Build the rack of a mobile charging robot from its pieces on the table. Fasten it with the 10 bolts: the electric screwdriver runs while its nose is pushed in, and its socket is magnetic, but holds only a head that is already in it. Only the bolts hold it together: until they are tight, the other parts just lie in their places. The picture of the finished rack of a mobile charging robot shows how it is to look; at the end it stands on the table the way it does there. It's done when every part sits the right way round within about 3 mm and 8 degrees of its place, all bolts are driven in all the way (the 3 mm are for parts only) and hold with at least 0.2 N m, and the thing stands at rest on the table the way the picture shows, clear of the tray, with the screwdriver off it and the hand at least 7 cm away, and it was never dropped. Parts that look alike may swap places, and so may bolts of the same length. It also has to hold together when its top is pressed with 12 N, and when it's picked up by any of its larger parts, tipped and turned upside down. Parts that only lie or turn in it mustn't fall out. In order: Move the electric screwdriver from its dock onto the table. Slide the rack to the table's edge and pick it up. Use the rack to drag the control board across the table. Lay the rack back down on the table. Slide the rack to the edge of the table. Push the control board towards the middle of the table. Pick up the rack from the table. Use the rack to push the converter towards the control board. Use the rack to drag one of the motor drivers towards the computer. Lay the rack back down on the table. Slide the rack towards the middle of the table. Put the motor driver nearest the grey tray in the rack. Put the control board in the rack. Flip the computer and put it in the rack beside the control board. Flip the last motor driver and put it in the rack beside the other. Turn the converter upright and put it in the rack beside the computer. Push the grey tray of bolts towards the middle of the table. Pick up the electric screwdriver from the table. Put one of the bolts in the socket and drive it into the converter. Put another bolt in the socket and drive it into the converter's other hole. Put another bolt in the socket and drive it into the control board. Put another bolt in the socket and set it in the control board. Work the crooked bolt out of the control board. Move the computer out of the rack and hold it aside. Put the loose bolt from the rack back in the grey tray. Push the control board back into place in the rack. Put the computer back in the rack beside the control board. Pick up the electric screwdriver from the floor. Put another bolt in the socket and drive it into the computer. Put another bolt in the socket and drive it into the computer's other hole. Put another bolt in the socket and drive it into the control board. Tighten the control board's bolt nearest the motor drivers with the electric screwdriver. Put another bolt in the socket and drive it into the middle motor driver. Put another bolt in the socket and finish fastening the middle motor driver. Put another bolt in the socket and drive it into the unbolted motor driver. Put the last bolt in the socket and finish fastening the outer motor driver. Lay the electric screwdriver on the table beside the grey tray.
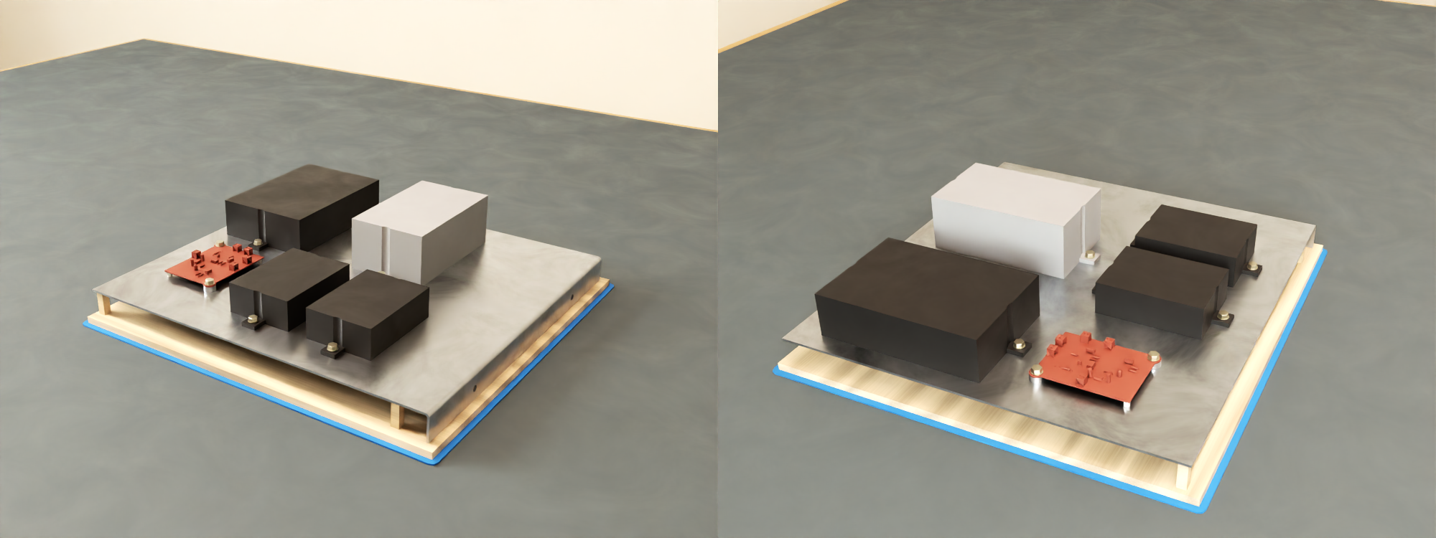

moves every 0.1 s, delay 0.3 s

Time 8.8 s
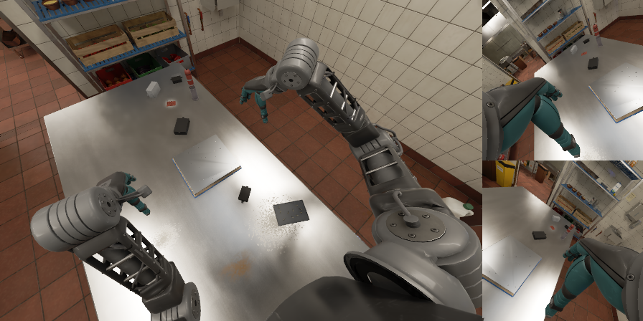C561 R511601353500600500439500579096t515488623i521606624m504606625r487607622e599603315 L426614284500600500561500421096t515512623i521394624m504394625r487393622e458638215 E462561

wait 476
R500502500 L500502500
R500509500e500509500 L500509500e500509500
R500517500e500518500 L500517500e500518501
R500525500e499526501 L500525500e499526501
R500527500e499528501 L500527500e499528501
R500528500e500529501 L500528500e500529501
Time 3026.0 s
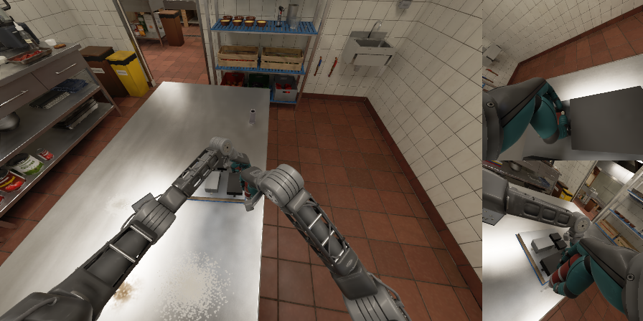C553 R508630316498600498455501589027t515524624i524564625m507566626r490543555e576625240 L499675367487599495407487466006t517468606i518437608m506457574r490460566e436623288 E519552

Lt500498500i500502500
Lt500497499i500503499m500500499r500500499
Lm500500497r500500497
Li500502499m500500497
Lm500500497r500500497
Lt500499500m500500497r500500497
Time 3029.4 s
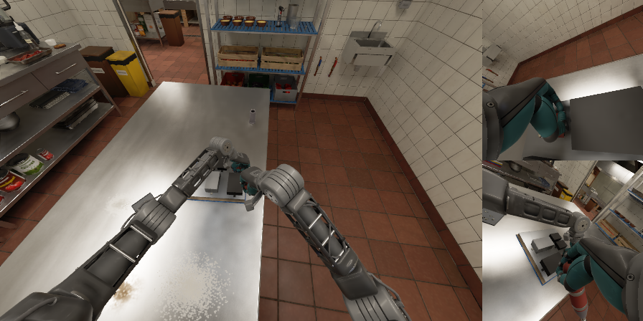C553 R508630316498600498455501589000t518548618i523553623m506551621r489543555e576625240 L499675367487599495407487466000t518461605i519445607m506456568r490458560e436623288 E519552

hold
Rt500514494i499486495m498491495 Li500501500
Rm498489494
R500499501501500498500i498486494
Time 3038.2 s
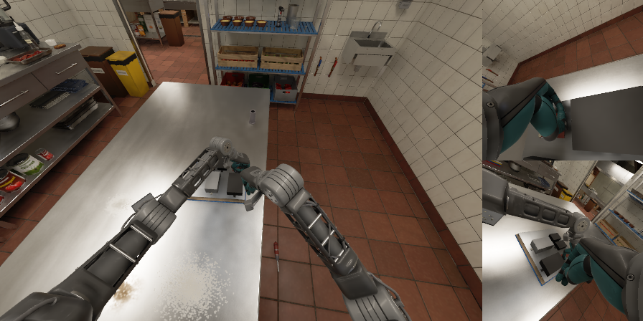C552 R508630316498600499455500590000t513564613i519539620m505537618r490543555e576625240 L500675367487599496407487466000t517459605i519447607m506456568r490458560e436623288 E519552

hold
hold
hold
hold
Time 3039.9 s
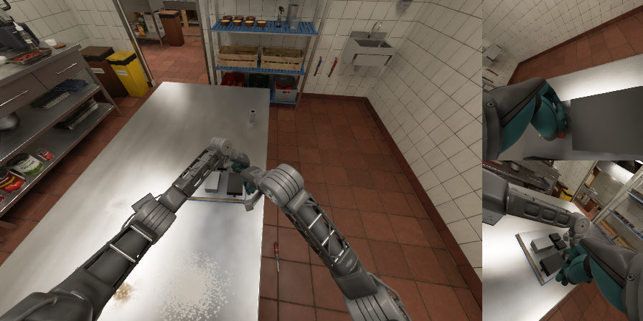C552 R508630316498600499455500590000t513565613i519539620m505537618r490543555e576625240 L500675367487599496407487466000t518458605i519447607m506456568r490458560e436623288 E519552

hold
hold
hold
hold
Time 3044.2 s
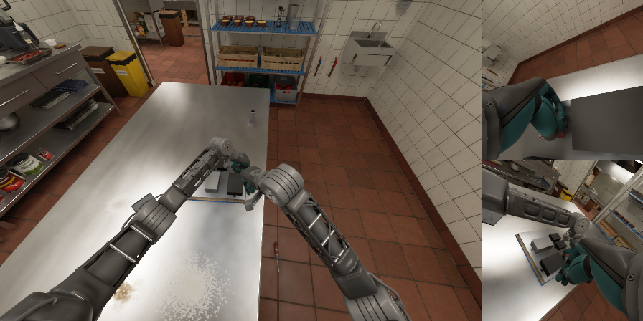C552 R508630316498600499455500590000t513564613i519538620m505537618r490543555e576625240 L500675367487599496407487466000t518458605i519447607m506456568r490458560e436623288 E519552

hold
hold
hold
hold
hold
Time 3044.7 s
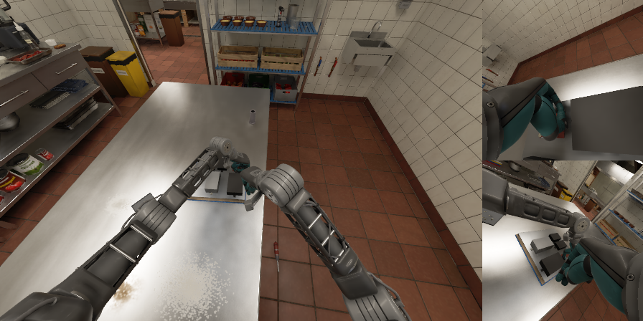C552 R508630316498600499455500590000t513564613i519538620m505537618r490543555e576625240 L500675367487599496407487466000t518458605i519447607m506456568r490458560e436623288 E519552

hold
hold
hold
hold
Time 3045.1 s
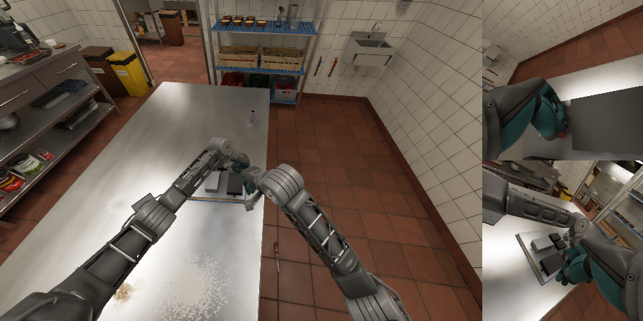C552 R508630316498600499455500590000t513564613i519538620m505537618r490543555e576625240 L500675367487599496407487466000t518458605i519447607m506456568r490458560e436623288 E519552

hold
hold
hold
hold
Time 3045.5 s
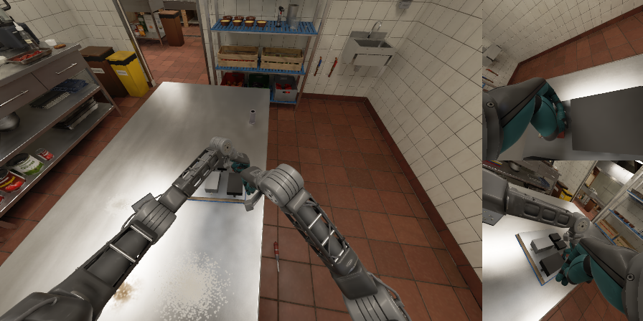C552 R508630316498600499455500590000t513564613i519538620m505537618r490543555e576625240 L500675367487599496407487466000t518458605i519447607m506456568r490458560e436623288 E519552

hold
hold
hold
hold
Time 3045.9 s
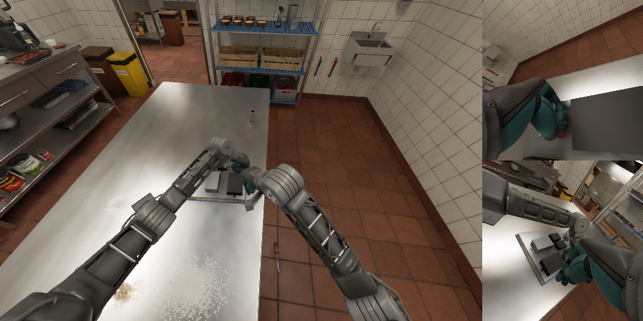C552 R508630316498600499455500590000t513564613i519538620m505537618r490543555e576625240 L500675367487599496407487466000t518458604i519447607m506456568r490458560e436623288 E519552

hold
hold
Lt500500501
hold
hold
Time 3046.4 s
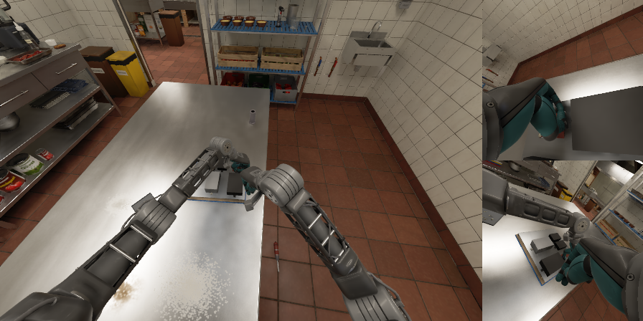C552 R508630316498600499455500590000t513564613i519538620m505537618r490543555e576625240 L500675367487599496407487466000t518458604i519447607m506456568r490458560e436623288 E519552

hold
hold
hold
hold
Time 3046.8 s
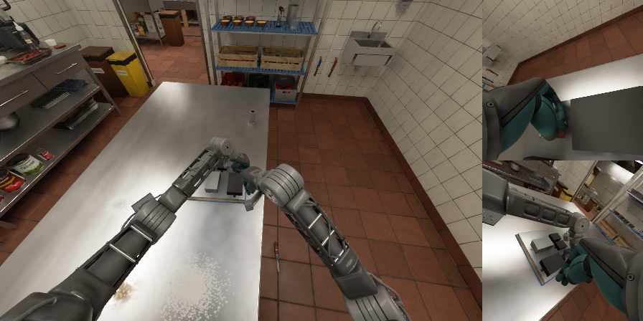C552 R508630316498600499455500590000t513564613i519538620m505537618r490543555e576625240 L500675367487599496407487466000t518458605i519447607m506456568r490458560e436623288 E519552

hold
hold
hold
L499500499
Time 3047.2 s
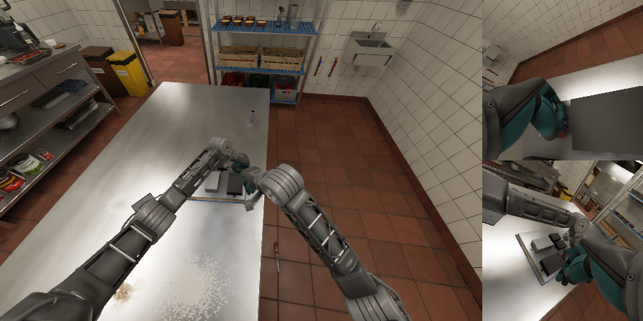C552 R508630316498600499455500590000t513564613i519538620m505537618r490543555e576625240 L500675367487599496407487466000t518458605i519447607m506456568r490458560e436623288 E519552

hold
L500499500i500501499
hold
L500499500
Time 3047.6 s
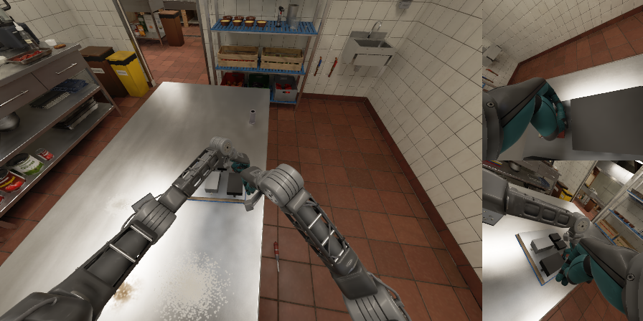C552 R508630316498600499455500590000t513564613i519538620m505537618r490543555e576625240 L499675367487599495407486466000t518458605i519447607m506456568r490458560e436623288 E519552

L500499500
L500498500
hold
hold
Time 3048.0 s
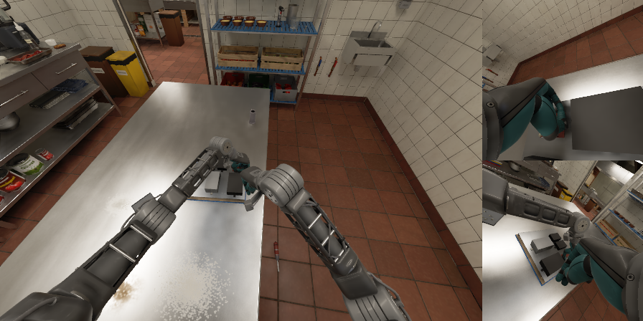C552 R508630316498600499455500590000t513564613i519538620m505537618r490543555e576625240 L499675367487599495407486466000t518458605i519447607m506456568r490458560e436623288 E519552

hold
hold
hold
hold
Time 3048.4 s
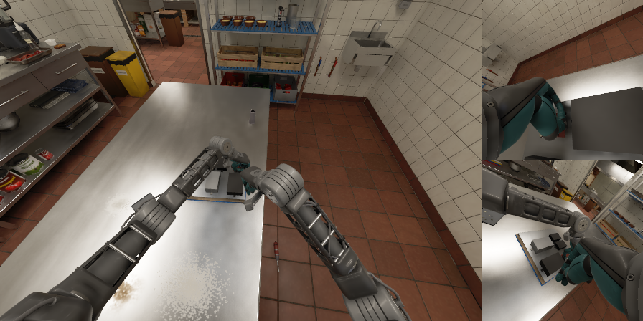C552 R508630316498600499455500590000t513564613i519538620m505537618r490543555e576625240 L499674367487599495407486466000t518458605i519447607m506456568r490458560e436623288 E519552

hold
hold
hold
hold
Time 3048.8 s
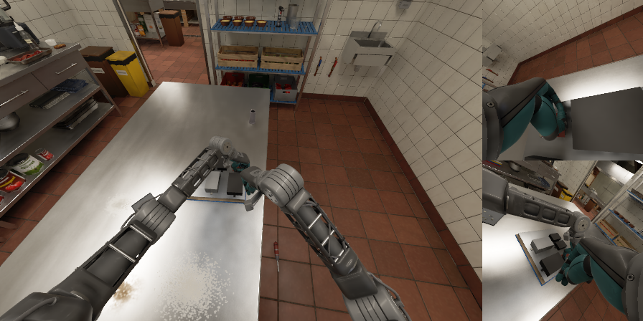C552 R508630316498600499455500590000t513564613i519538620m505537618r490543555e576625240 L499674367487599495407487466000t518458605i519447607m506456568r490458560e436623288 E519552

hold
hold
hold
hold
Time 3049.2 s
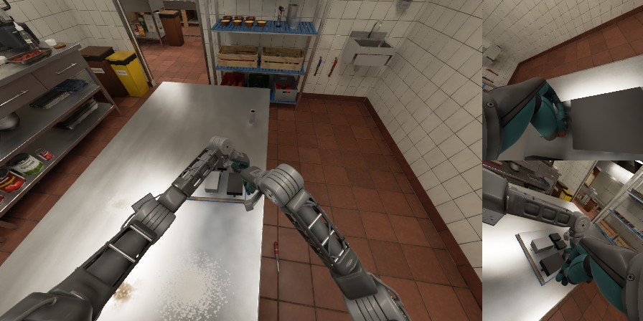C552 R508630316498600499455500590000t513564613i519538620m505537618r490543555e576625240 L499674367487599495407487466000t518458605i519447607m506456568r490458560e436623288 E519552

hold
hold
hold
hold
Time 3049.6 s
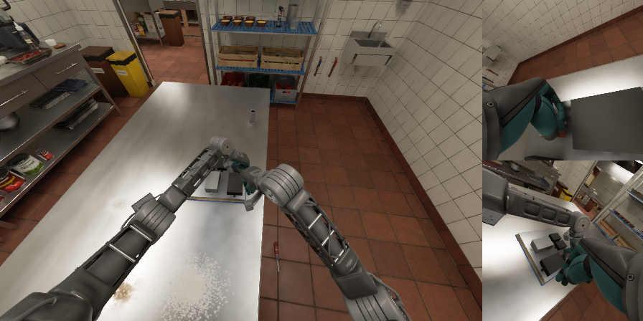C552 R508630316498600499455500590000t513564613i519538620m505537618r490543555e576625240 L499674367487599495407487466000t518458605i519447607m506456568r490458560e436623288 E519552

hold
hold
hold
hold
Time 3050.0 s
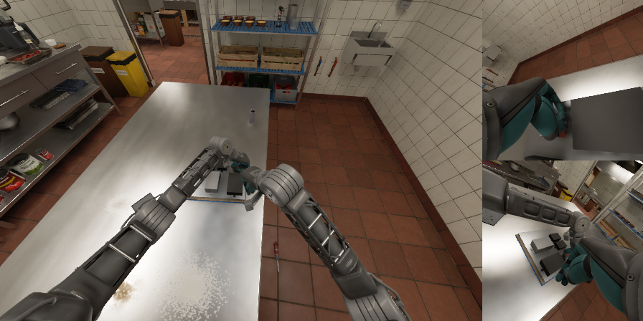C552 R508630316498600499455500590000t513564613i519538620m505537618r490543555e576625240 L499674367487599495407487466000t518458605i519447607m506456568r490458560e436623288 E519552

Li500501500
hold
hold
hold
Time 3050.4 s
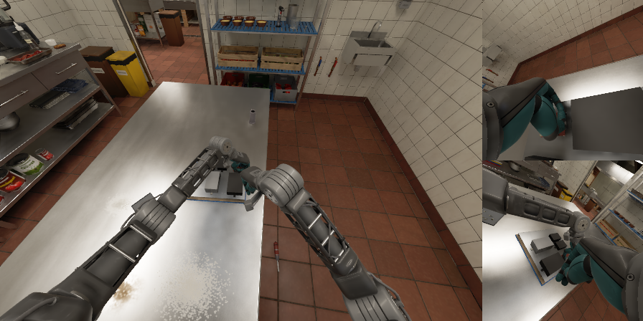C552 R508630316498600499455500590000t513564613i519539620m505537618r490543555e576625240 L499674367487599496407487466000t517458605i519447607m506456568r490458560e436623288 E519552

Lt500499499
hold
hold
hold
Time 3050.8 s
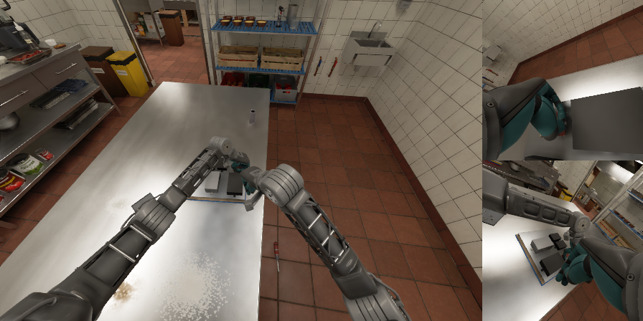C552 R508630316498600499455500590000t513564613i519539620m505537618r490543555e576625240 L499674367487599495407487466000t517458606i519448607m506456568r490458560e436623288 E519552

hold
hold
hold
hold
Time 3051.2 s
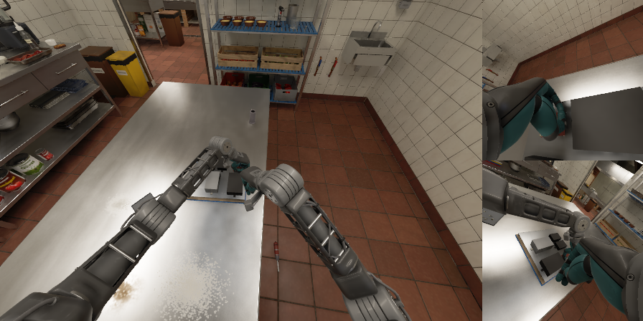C552 R508630316498600499455500590000t513564613i519539620m505537618r490543555e576625240 L499674367487599495407487466000t517458605i519448607m506456568r490458560e436623288 E519552

Ri500497498
hold
hold
Ri500498499
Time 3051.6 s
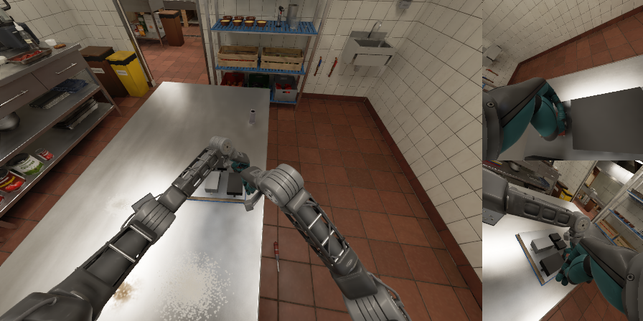C552 R508630316498600499455500590000t513565612i519539620m505537618r490543555e576625240 L499674367487599495407487466000t517459605i519448607m506456568r490458560e436623288 E519552

Ri500498499
hold
hold
hold
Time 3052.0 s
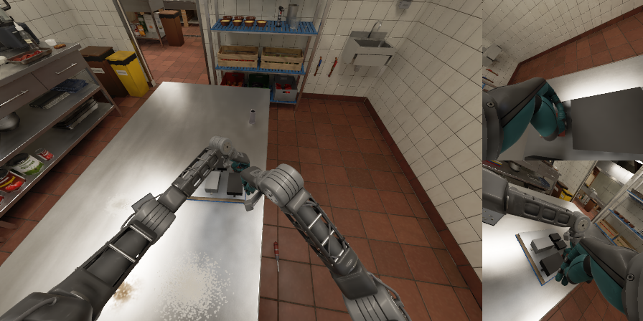C552 R508630316498600499455500590000t514565613i520539620m505538618r490543555e576625240 L499674367487599495407487466000t517459605i519448607m506456568r490458560e436623288 E519552

hold
hold
hold
hold
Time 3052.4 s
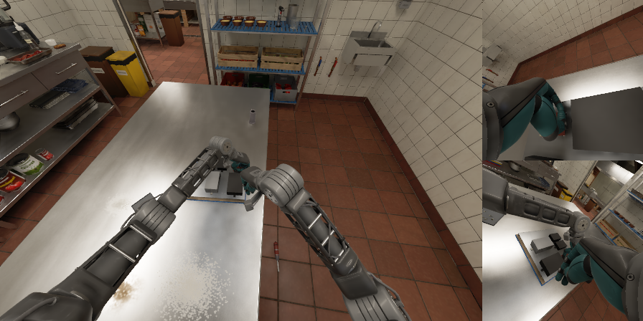C552 R508630316498600499455500590000t514565613i520539620m505538618r490543555e576625240 L499674367487599496407487466000t517459605i519448607m506456568r490458560e436623288 E519552

hold
hold
hold
hold
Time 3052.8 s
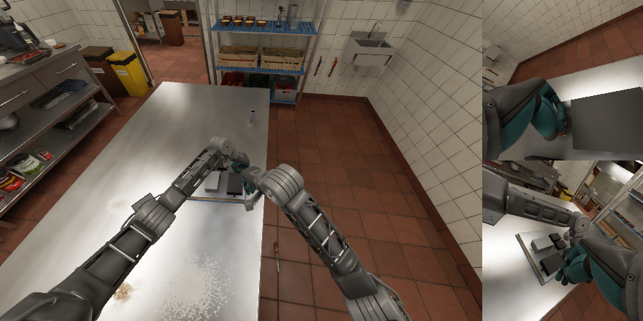C552 R508630316498600499455500590000t514565613i520539620m505538618r490543555e576625240 L499674367487599495407487466000t517459605i519448607m506456568r490458560e436623288 E519552

hold
hold
hold
hold
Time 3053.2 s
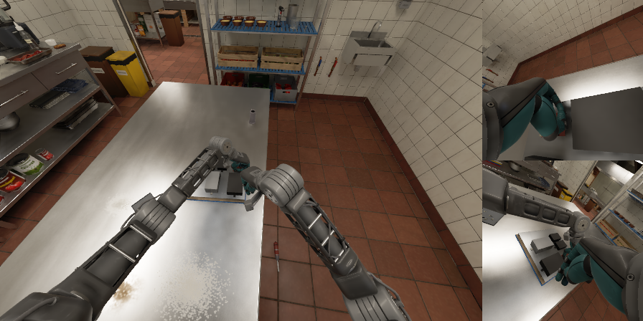C552 R508630316498600499455500590000t514565613i520539620m505537618r490543555e576625240 L499674367487599495407487466000t517458605i519448607m506456568r490458560e436623288 E519552

hold
hold
hold
hold
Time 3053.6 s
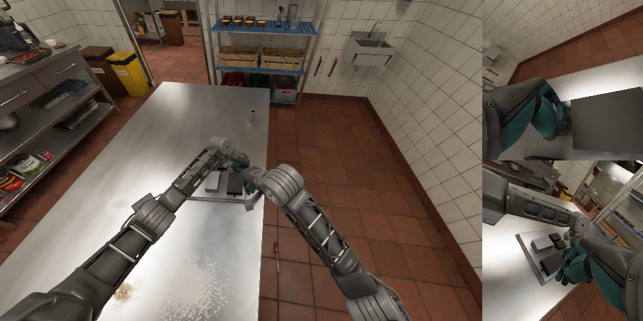C552 R508630316498600499455500590000t514565613i520539620m505537618r490543555e576625240 L499674367487599495407487466000t517458605i519448607m506456568r490458560e436623288 E519552

hold
hold
hold
hold
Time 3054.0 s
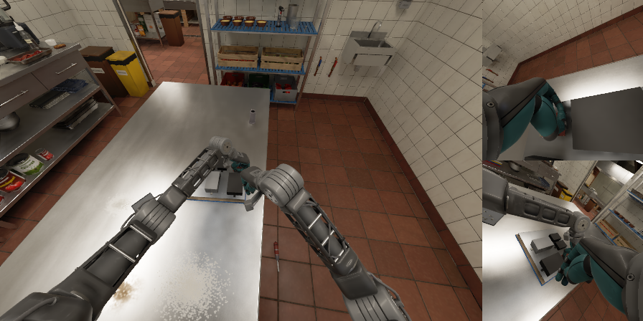C552 R508630316498600499455500590000t514565613i520539620m505537618r490543555e576625240 L499674367487599495407487466000t517458605i519448607m506456568r490458560e436623288 E519552

hold
hold
hold
hold
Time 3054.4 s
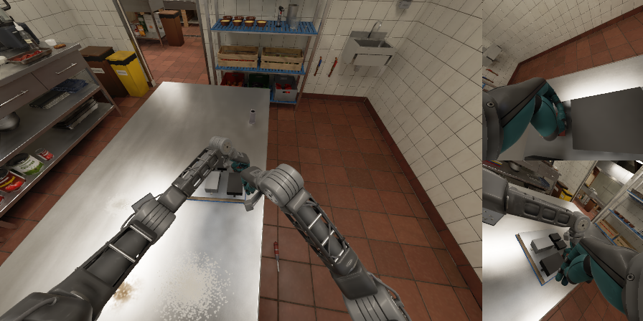C552 R508630316498600499455500590000t514565613i520539620m505537618r490543555e576625240 L499674367487599495407487466000t517458605i519448607m506456568r490458560e436623288 E519552

hold
hold
hold
hold
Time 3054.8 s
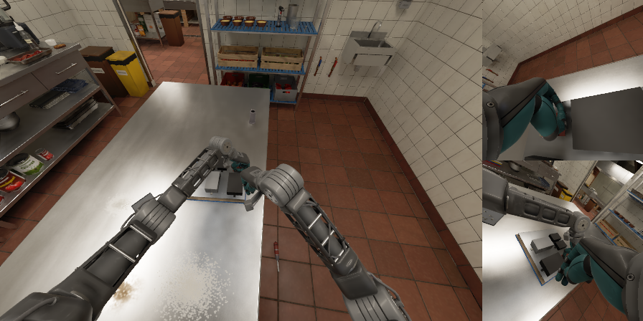C552 R508630316498600499455500590000t514565613i520539620m505537618r490543555e576625240 L499674367487599495407487466000t517458605i519448607m506456568r490458560e436623288 E519552

hold
hold
hold
hold
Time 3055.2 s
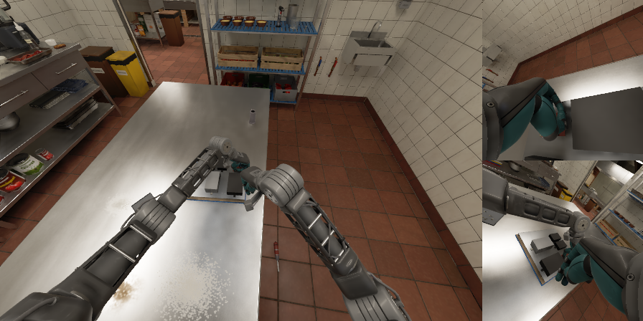C552 R508630316498600499455500590000t514565613i520539620m505537618r490543555e576625240 L499674367487599495407487466000t517458605i519448607m506456568r490458560e436623288 E519552

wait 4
Lt501500500m500501501
Lt500504501i499496501m500501503r500501503
Lt500508501i499492501m500500505r500501505
Lt500509502i499491501m500500505r500501505
Lt500506500
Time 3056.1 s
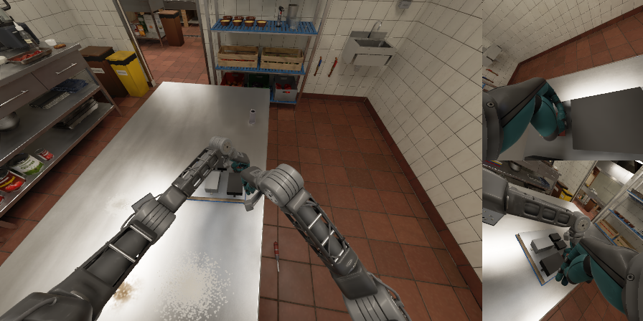C552 R508630316498600499455500590000t514565613i520539620m505537618r490543555e576625240 L499674367487599495407487466000t517458605i519448607m506456568r490458560e436623288 E519552

Lt500503500
hold
hold
hold
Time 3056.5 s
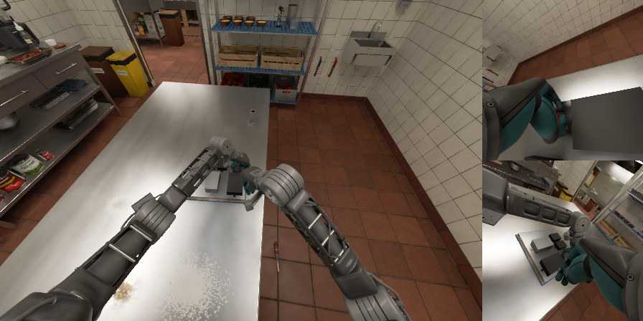C552 R508630316498600499455500590000t514565613i520539620m505537618r490543555e576625240 L499674367487599495407487466004t518467607i518439608m506457574r490460566e436623288 E519552

hold
hold
L500501499
hold
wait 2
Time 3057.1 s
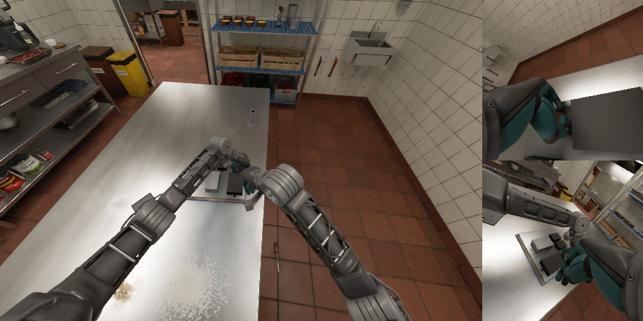C552 R508630316498600499455500590000t514565613i520539620m505537618r490543555e576625240 L499674367487599495407487466005t517468606i518438608m506457574r490460566e436623288 E519552

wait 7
L500501500
L500502500
L500503500
L500503500
L500503500
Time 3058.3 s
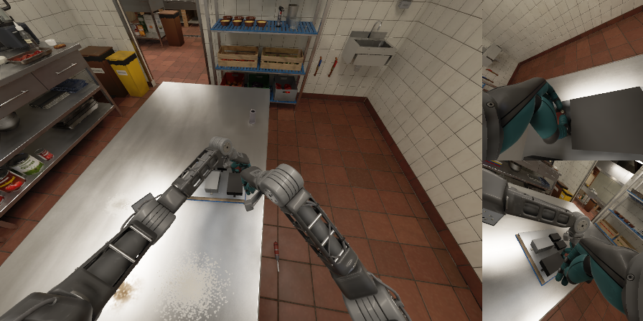C552 R508630316498600499455500590000t514565613i520539620m505537618r490543555e576625240 L499675367487599496407487466005t517468606i518438608m506457574r490460566e436623288 E519552

hold
hold
hold
hold
